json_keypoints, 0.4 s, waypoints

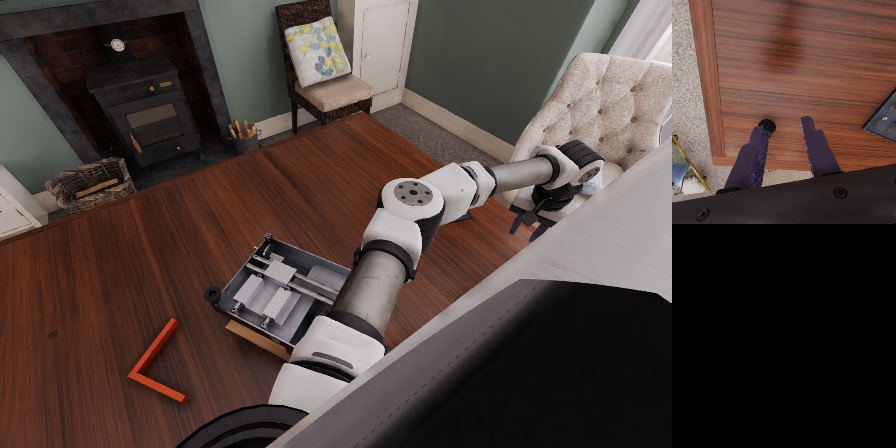R 371 -689 122, 4 -12 -99, 95 33 0, 34. Base. Head -35 48. Camera 235 -45 690, 55 -38 -74, -57 -82 0
{"arm": {"points": [366.6, -674.7, 241.5, 345.3, -697.8, 122.5, 396.6, -680.0, 122.3]}, "base": [0.0, 0.0, 0.000], "head": [-0.612, 0.839]}

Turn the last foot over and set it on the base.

{"arm": {"points": [344.3, -704.9, 186.8, 324.7, -752.8, 75.2, 378.2, -743.9, 75.2]}}
